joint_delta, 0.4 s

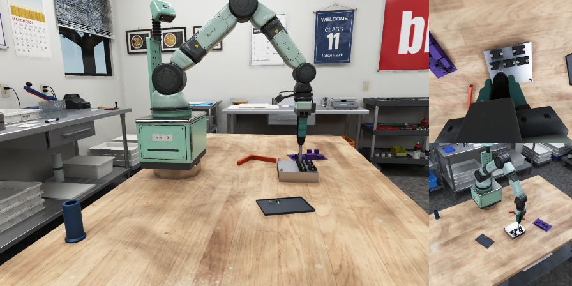R joints -10 42 0 101 1 37 6, 491 54 166, 0 1 -100, 5 -100 -1, 33. Camera 391 -1065 372, -21 95 -22, 98 21 -2

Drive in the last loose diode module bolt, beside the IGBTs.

R498508498501499492502467
